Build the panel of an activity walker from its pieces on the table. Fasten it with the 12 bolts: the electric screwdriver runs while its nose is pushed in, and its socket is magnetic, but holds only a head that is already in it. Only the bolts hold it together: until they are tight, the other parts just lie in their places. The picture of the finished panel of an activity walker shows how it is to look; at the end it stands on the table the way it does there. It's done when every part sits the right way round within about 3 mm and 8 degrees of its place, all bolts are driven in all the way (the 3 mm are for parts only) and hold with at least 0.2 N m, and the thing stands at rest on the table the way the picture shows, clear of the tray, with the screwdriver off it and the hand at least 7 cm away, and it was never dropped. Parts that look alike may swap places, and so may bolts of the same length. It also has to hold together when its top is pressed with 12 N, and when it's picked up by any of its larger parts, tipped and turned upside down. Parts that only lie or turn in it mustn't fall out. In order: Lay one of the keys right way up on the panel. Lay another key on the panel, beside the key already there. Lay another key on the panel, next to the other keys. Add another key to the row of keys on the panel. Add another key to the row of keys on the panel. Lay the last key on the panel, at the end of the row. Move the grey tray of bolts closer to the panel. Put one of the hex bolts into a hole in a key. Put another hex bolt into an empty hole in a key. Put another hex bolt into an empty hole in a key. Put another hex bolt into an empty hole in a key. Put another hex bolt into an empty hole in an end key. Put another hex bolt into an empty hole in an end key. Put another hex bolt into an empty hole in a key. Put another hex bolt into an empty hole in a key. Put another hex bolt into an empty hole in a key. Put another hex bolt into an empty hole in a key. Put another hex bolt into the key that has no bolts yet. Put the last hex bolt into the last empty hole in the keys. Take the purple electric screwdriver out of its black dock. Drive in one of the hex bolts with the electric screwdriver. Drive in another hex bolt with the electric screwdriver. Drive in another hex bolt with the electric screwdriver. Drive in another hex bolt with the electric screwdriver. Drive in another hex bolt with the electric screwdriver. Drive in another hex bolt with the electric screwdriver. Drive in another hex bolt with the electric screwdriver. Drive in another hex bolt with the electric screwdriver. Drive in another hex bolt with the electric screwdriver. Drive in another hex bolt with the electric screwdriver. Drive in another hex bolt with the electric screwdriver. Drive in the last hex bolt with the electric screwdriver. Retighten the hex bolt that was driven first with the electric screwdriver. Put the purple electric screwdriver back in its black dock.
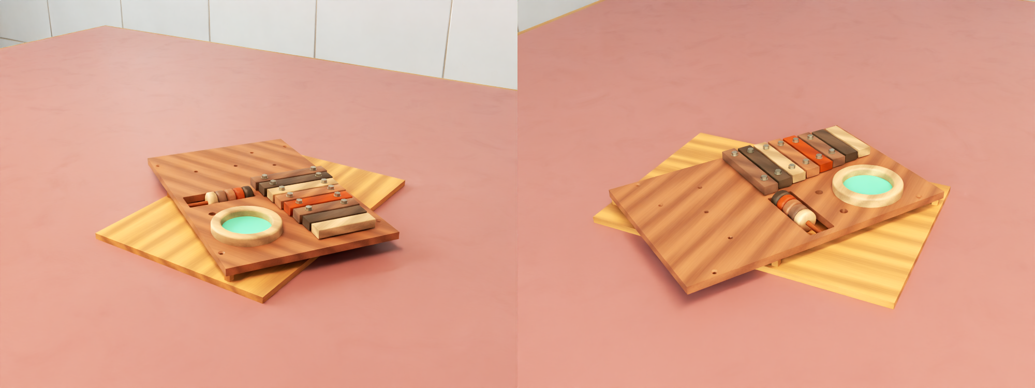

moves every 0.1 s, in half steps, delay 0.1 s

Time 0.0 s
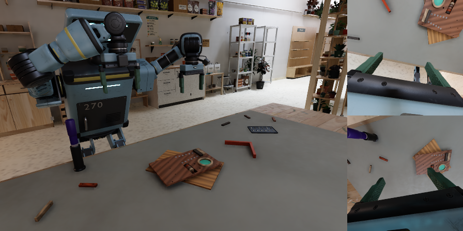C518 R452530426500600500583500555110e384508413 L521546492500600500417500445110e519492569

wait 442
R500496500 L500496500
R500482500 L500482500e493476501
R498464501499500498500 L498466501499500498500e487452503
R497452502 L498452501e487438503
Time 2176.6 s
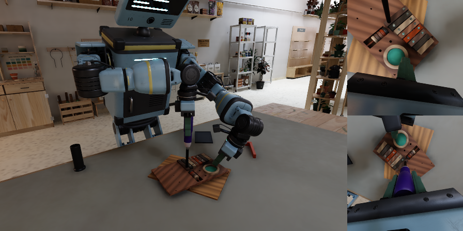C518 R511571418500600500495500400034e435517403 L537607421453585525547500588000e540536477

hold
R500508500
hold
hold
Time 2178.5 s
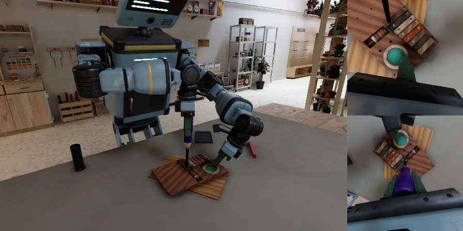C518 R511571418500600499495499400034e435517403 L537607421453585525547500588000e540536477

R500500500
hold
hold
hold
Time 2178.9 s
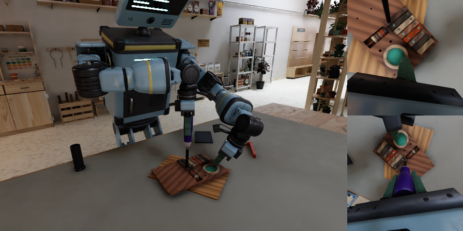C518 R511571418500600499495499400034e435517403 L537607421453585525547499588000e540536477

hold
hold
hold
hold
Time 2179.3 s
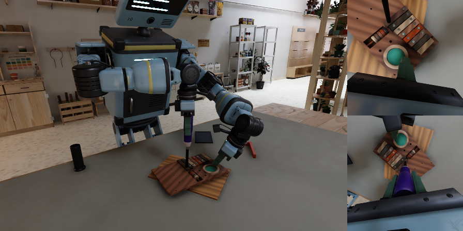C518 R511571418500600499495499400034e435517403 L537607421453585525547500588000e540536477

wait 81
R500498500
R500496500
R502494499
R502490499
R502488499
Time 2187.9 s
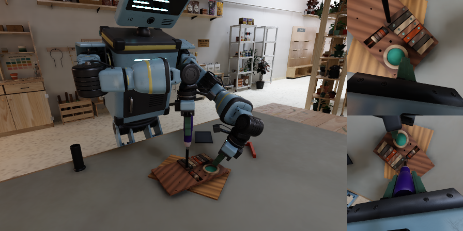C518 R511571418500600500495500400034e435517403 L537607421453585525547499588000e540536477

R500488500
R497492502500496500500
R494496505500490500500
R492498512500478500500
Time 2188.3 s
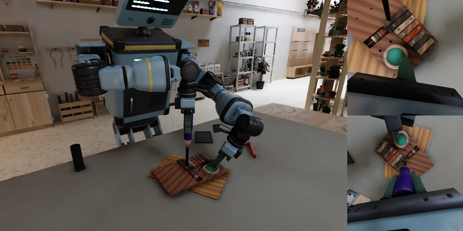C518 R510569419500600500497500400034e435515402 L537607421453585525547500588000e540536477

R486498518500468500500
R480496523500460500500
R477496526501456502500
R478496527501458502500
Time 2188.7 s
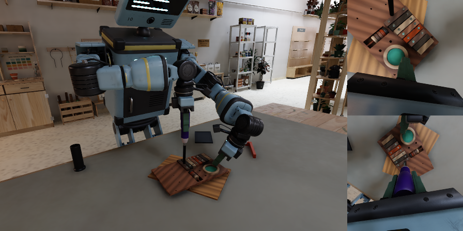C518 R507568423500600500523499403034e432515401 L537607421453585525547499588000e540536477

R481498525500460500500
R485498520500468500500
R490498513500480500500
R495498507501490502500
